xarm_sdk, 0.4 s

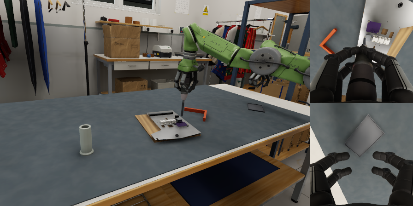R 593 -256 140, 0 0 -100, 13 99 0, 44, tips 18 -30 131, 18 30 131, -18 30 131, -18 -30 131. L 569 388 182, 9 -6 -99, -1 100 -6, 0, tips 22 3 141, 18 -9 143, -18 -8 143, -18 18 146. Base. Camera -129 990 404, 81 -50 -31, -51 -86 6
right.set_servo_cartesian([592.5, -256.3, 139.9, 179.9, 0.2, 172.5])
right.set_gripper_position(296)
right.move_thumb(18.5, -29.9, 131.0)
right.move_index(18.4, 30.0, 130.8)
right.move_middle(-18.4, 29.6, 130.6)
right.move_ring(-18.4, -29.6, 130.6)
left.set_servo_cartesian([569.0, 388.0, 182.4, -176.7, 5.0, -179.0])
left.set_gripper_position(0)
left.move_thumb(21.9, 2.5, 140.7)
left.move_index(18.4, -8.8, 143.1)
left.move_middle(-18.4, -8.0, 143.1)
left.move_ring(-18.4, 18.1, 145.9)
base.move(0.0, 0.0, 0.0)

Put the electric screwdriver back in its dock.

right.set_servo_cartesian([592.4, -256.4, 139.9, 179.9, 0.2, 172.5])
right.move_middle(-18.4, 29.7, 130.6)
right.move_ring(-18.4, -29.7, 130.5)
left.set_servo_cartesian([581.6, 410.9, 216.1, -176.4, 5.4, -179.0])
left.move_thumb(18.1, -3.3, 136.5)
left.move_index(18.4, 12.4, 131.0)
left.move_middle(-18.4, 11.9, 130.9)
left.move_ring(-18.4, -11.1, 130.9)
base.move(0.0, 0.1, 0.0)
